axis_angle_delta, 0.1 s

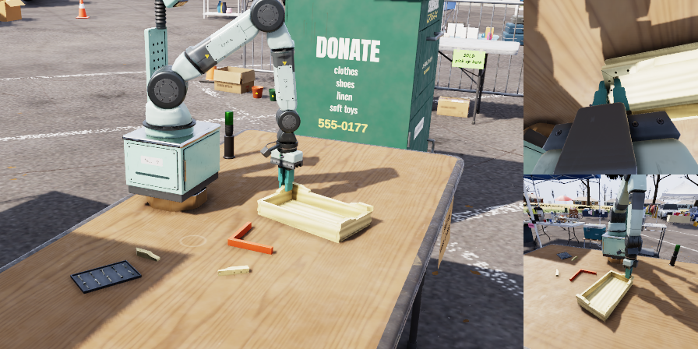R 329 133 58, 0 0 -100, 95 -30 0, 13. Camera 987 -1631 770, -37 87 -34, 92 39 2

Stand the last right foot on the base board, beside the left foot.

position: -0.1 0.0 -0.2; rotation: -0.33 0.94 -0.03 0.3; gripper: 0.0
